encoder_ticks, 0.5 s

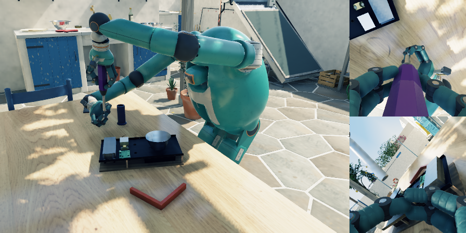R joints 60 35 -31 56 141 -72 41, 575 -52 112, -1 100 2, 66 2 -76, 0, tips 0 -5 128, 12 4 130, -12 4 130. L joints 117 36 -69 59 -72 90 7, 587 -8 278, -4 -28 -96, 72 -67 17, 23, tips 0 20 145, 12 -20 146, -12 -20 146. Torso joints 428. Base. Camera 892 1031 590, -48 -78 -39, -86 52 1
2732,2445,1692,2688,3653,1230,2512,0,0,-5,128,12,4,130,-12,4,130,3379,2455,1263,2721,1224,3076,2128,23,0,20,145,12,-20,146,-12,-20,146,428,0,0,2048

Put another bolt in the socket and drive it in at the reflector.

2734,2434,1691,2676,3658,1228,2529,0,0,-3,127,12,4,129,-12,2,129,3379,2455,1263,2720,1225,3077,2128,8,0,6,140,12,-9,143,-12,-8,142,428,0,0,2048
